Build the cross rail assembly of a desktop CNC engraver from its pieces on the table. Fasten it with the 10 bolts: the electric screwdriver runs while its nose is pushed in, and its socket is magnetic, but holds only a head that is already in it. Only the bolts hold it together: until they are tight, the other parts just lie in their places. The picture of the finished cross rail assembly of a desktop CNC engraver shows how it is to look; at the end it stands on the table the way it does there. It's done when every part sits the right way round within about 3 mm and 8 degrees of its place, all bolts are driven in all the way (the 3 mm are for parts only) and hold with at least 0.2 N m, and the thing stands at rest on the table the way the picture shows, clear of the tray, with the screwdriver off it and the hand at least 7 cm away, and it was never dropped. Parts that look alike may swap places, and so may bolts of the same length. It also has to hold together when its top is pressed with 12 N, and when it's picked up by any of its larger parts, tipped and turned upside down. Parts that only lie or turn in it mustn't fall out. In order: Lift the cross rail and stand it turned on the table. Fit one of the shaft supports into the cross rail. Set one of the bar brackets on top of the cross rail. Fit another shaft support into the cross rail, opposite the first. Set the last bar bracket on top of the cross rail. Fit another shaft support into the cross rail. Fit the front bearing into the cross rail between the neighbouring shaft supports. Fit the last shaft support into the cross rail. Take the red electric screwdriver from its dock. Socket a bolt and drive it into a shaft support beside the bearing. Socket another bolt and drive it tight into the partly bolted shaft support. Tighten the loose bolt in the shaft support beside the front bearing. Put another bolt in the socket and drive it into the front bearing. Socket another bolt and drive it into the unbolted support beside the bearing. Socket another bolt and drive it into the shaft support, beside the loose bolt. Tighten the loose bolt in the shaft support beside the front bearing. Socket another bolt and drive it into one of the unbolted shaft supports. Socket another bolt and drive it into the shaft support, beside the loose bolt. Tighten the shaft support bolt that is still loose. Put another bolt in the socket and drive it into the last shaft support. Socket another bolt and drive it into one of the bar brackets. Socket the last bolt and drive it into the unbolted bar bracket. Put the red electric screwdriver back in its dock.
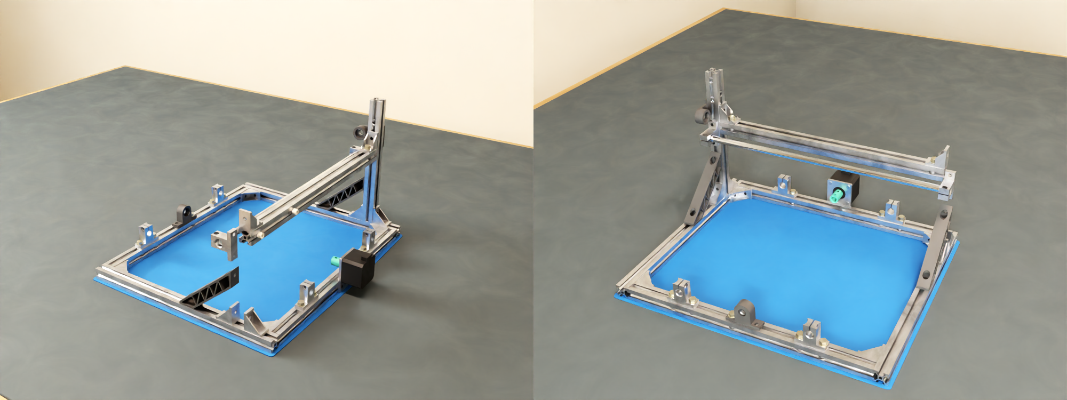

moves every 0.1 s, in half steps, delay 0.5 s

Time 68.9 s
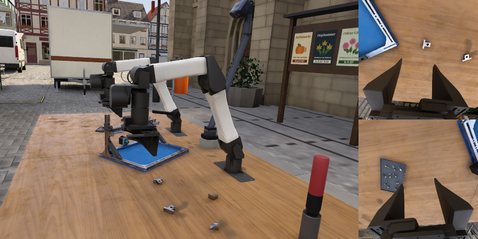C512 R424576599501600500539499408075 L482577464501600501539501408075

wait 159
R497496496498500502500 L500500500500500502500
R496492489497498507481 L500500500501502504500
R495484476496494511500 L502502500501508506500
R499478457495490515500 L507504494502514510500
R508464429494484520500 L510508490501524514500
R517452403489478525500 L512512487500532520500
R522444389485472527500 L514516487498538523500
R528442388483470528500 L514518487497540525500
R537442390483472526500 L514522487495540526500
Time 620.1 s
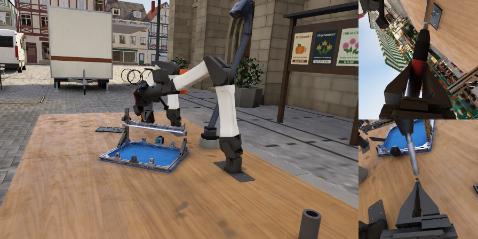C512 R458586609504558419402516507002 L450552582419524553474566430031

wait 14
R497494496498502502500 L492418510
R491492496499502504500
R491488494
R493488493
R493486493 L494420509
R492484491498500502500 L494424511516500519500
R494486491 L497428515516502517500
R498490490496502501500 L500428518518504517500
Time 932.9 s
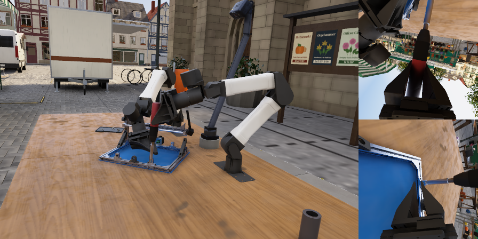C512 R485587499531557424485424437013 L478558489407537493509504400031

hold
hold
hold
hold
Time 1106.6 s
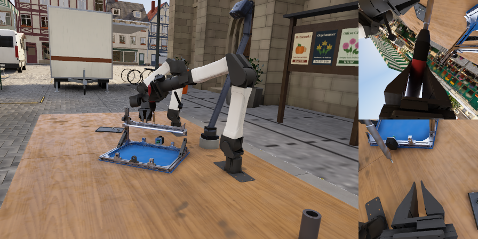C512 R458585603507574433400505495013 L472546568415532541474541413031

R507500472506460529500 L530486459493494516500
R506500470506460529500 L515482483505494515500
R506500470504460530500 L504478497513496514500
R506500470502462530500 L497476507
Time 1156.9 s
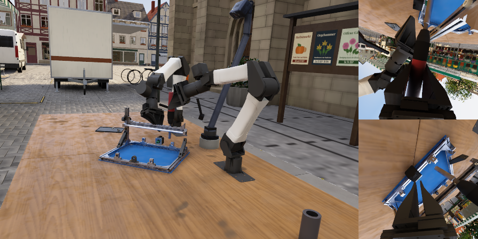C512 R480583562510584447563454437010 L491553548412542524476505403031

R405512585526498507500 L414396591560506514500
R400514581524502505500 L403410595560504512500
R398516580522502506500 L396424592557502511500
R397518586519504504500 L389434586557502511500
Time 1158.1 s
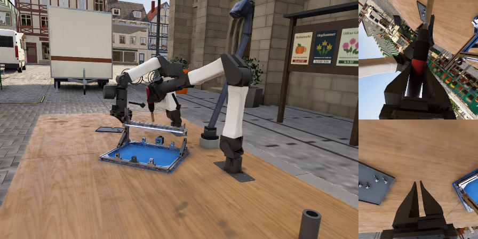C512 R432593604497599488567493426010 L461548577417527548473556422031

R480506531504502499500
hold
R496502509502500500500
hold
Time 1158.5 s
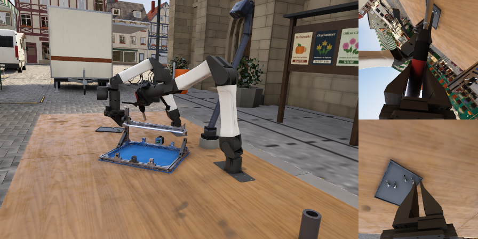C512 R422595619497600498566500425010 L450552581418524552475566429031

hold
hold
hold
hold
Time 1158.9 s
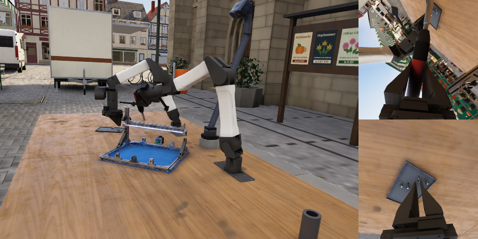C512 R419596624496600499565502424010 L450552581418524552475566430031

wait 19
R499504504
R502512502502502498500 L488418511
R504522501 L490420510518500521500
R509532502501506496500 L489422508
R511540504501508496500
R511540502
R507534503
R503524504
R503518504
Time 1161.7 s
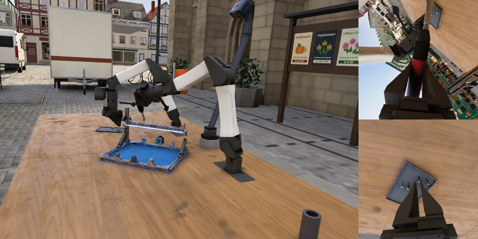C512 R419597624496600499564502423010 L450552581418524552475566430031

R503514504
hold
R505512503501502496490
hold
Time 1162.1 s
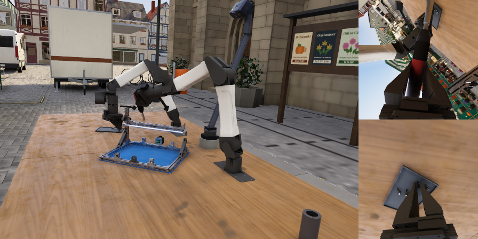C512 R420602624497600499562501422010 L450552581418524552474566430031

hold
hold
hold
hold
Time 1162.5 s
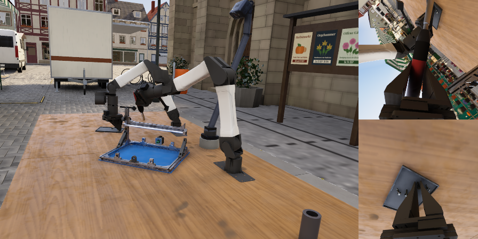C512 R419602624497600499562501422009 L450552581418524552475566430031

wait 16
R502510502500502498500
R500502500500500500500
R500492498
R498482498500500502500
R494472501499500504500
R490464500
R489460498499496504500
R489470496500492502500
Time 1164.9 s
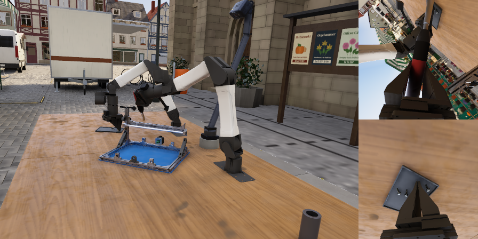C512 R420602624497600499563501422002 L450552581418524552475566430031

R489482496500488500500
R483490497500482500500
R475494497500476500500
R469502498502468500500
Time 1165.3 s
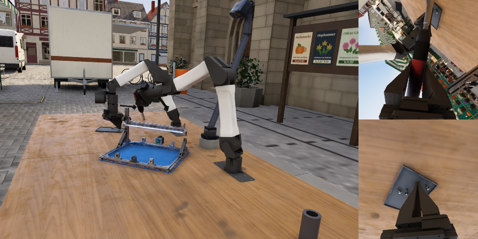C512 R420599624498600499563501422002 L450552581418524552475566430031

R465508499504462497500
R461508500504458497500
R457506499502458500500
R456506497502456500500
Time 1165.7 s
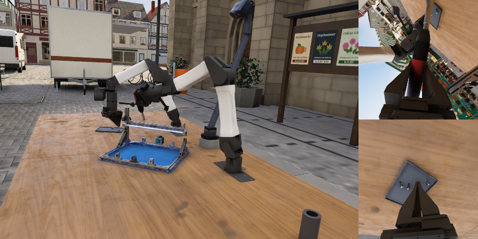C512 R417596624497600499569502428002 L450552581418524552475566430031

R458506496502456500500
R458506496504456497500
R459508498504458497500
R461512498502464500500
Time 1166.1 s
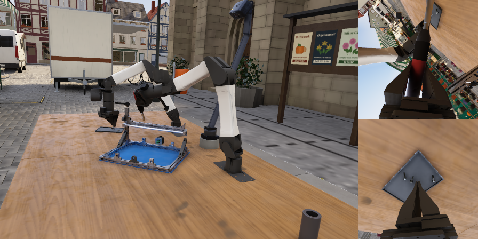C512 R412597624497600500582502443002 L450552581418524552475566430031

R469516498502470500500
R485522497502480498500
R493526497502488498500
R496520499
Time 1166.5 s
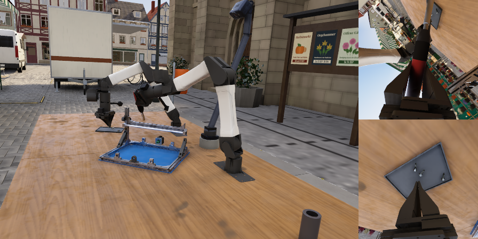C512 R404598623497600500595503468002 L450552581418524552475566430031

hold
hold
hold
hold
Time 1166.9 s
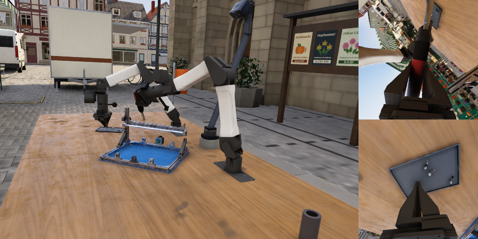C512 R400601623498600500598502480002 L450552581418524552475566430031

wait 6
R504512499
R502510500
R502508500500500498500
R503514504
R505520505500502498500
R505522505
hold
hold
hold
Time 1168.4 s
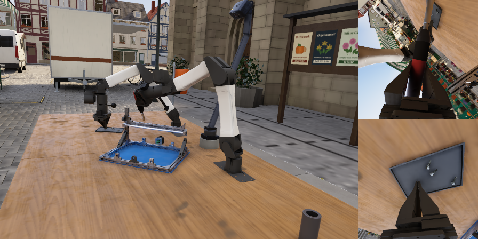C512 R400601623497600499598503481002 L450552581418524552475566430031

R502508500
R500502498500500500515
R500500498500500500512
hold
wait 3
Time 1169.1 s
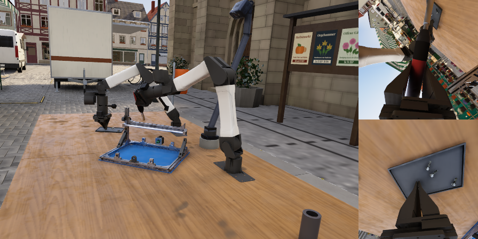C512 R400602623497600500598503481002 L450552581418524552475566430031

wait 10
R498500498
R496496499
R494486499498500502500
R493474497
R495468497499500504500
R498460498499502504503
R498460502499506504500
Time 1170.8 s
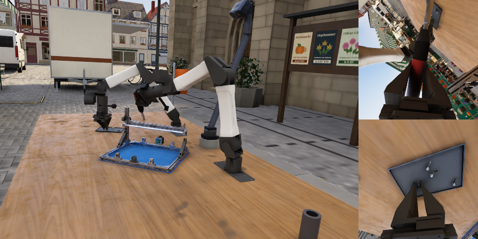C512 R400602623497600500598503481014 L450552581418524552475566430031

R496462503499512504497
R503472504498518502500
R509482504498524502500
R511488506498532502500
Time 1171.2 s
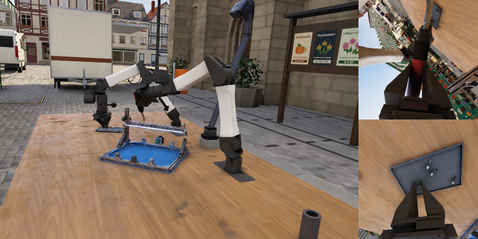C512 R400599623497600500598503481016 L450552581418524552475566430031

R511490506498538502500
R513490505496542503500
R515490505496546503500
R517490505498546502500
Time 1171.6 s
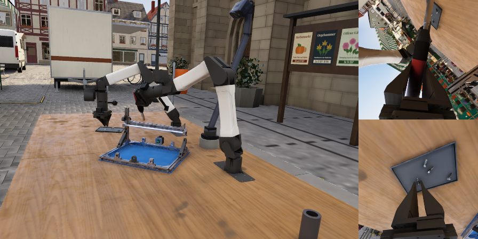C512 R401597624498600500596502472013 L450552581418524552475566430031

R517494503498546502500
R515494501498546502500
R513494502498546502500
R511494502498546502500
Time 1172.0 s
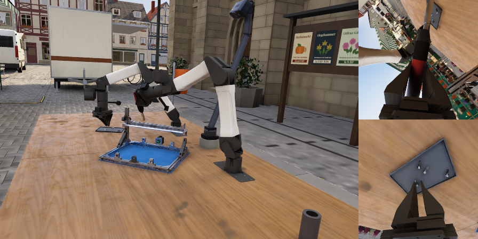C512 R403596624497600499587502451013 L450552581418524552475566430031

R511494502498546502500
R510492500496546503500
R510490498496548503500
R507490496496548503500
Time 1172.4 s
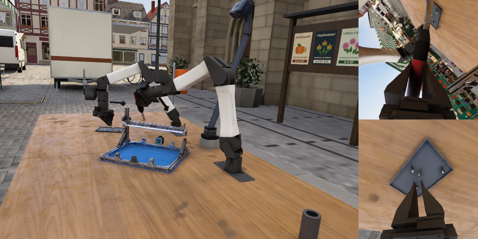C512 R405596624497600500574502432013 L450552581418524552475566430031

R507492496496546503500
R505494497496546503500
R505494497498546502500
R503494495498546502500
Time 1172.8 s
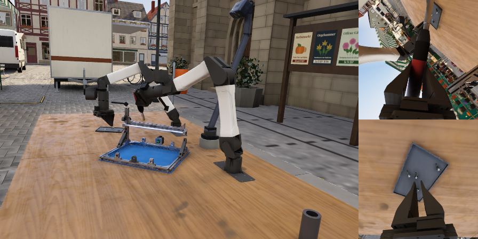C512 R408596624497600499550501413013 L450552581418524552475566430031

R501492496496546503500
R499492496496546503500
R499492496498546502500
R499492494498546502500
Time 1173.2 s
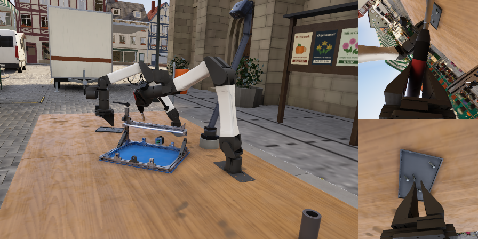C512 R409596624497600499525500403013 L450552581418524552475566430031

R499494494498546502500
R499494496498546502500
R497492496498546502500
R495492495498546502500
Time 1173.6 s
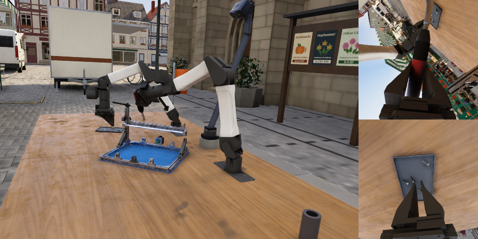C512 R409596623497600499499499400013 L450552581418524552475566430031

R493492495498548502500
R493492497498548502500
R491490498499546504500
R490492500498546502500
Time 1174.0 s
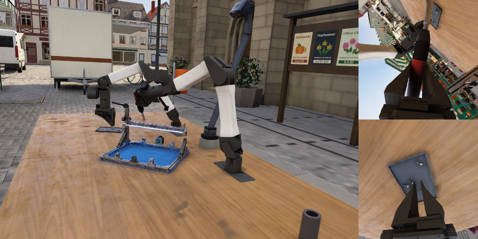C512 R409596621497600499473498404013 L450552581418524552475566430031

R490494500498546502500
R488492502498546502500
R488492502498546502500
R488494502498546502500
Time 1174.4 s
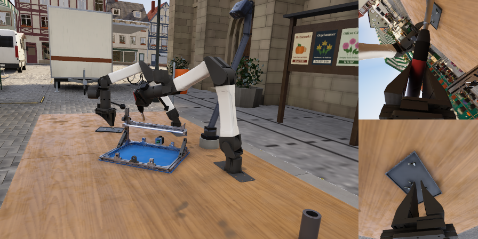C512 R408595620497600499451498413013 L450552581418524552475566430031

R488494502498546502500
R487494505498548502500
R485494505498546502500
R483494506498546502500
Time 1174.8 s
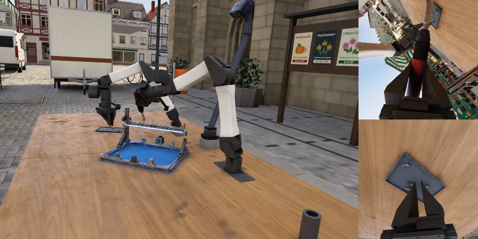C512 R406595620497600499427497432013 L450552581418524552475566430031

R483492506498546502500
R485492507498546502500
R485492507498546502500
R486492509498546502500
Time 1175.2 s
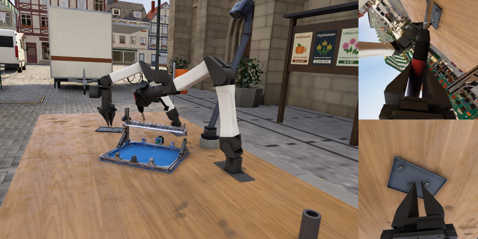C512 R405595620497600499412497453013 L450552581418524552475566430031

R484492511498546502500
R482492514498546502500
R482492514498546502500
R486492511499540504500
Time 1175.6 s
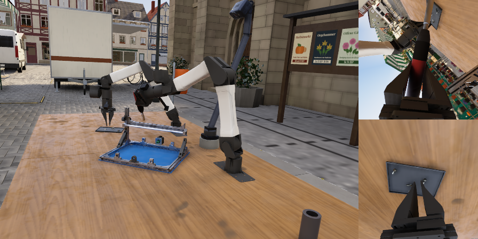C512 R402595621497600499402497478013 L450552581418524552475566430031

R490492510499532504500
R493494507498522502500
R495494505500514502500
hold
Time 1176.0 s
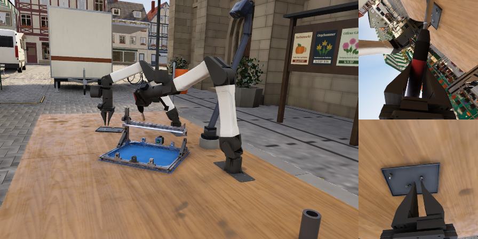C512 R399595623497600499400497505013 L450552581418524552475566430031

hold
hold
hold
hold
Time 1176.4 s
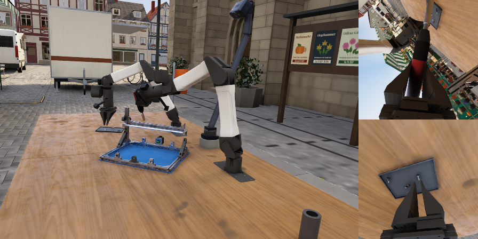C512 R398595624497600499402497519013 L450552581418524552475566430031

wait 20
R498496502
R500506500500500500500
R502518500500498498500
R503526504502500498500
R504534507
R504540509503500495500
R505540505
R505536505
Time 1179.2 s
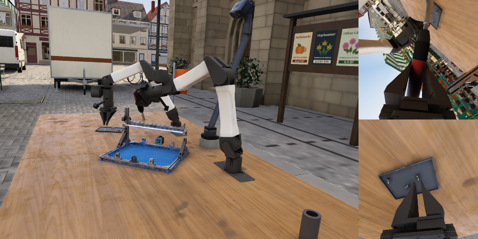C512 R398595624496600499402497520013 L450552581418524552475566430031

R505528505
R505522505
R505518505
hold
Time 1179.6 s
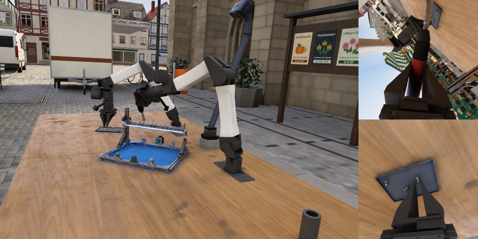C512 R398599624497600500402497519013 L450552581418524552475566430031

hold
R505514505500498498487
hold
hold
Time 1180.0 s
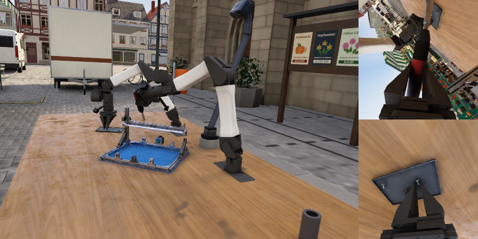C512 R398601624497600500402497519013 L450552581418524552475566430031

hold
hold
hold
hold
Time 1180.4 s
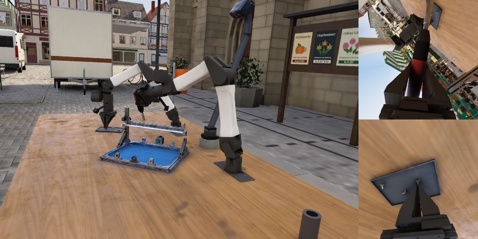C512 R398602624496600500402496519002 L450552581418524552475566430031

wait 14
R505508503502500498500
R500500500500500500500
R496490501500500502500
R494478501
R495468503501500504500
R495458505499500504500
R505458505496498503500
R518466507494498499500
R534476507489496494500
R553488508482496491500
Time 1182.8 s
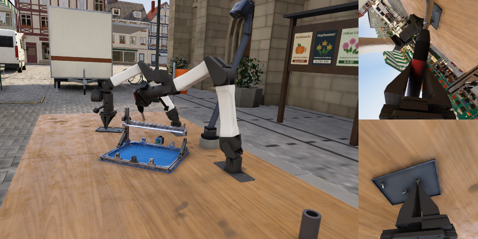C512 R398600624497600499402497519002 L450552581418524552475566430031

R579496506475494489500
R601500504469492486500
R612500500462492485500
R615496493459494488500
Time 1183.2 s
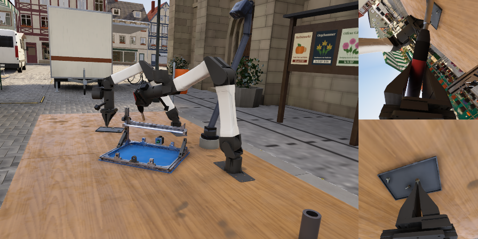C512 R401596625499600496402499518002 L450552581418524552475566430031

R615492485457496490500
R608490478456496493500
R598488472454498497500
R593484467453500499500
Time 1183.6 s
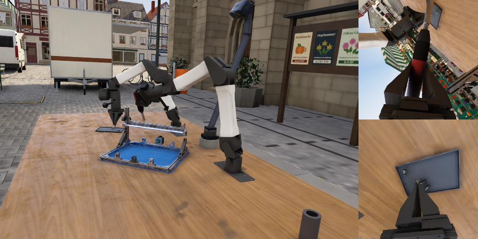C512 R415597626507598480401510513002 L450552581418524552475566430031

R591480463453504501500
R584476461454506503500
R578474460455508507500
R568470462455510509500
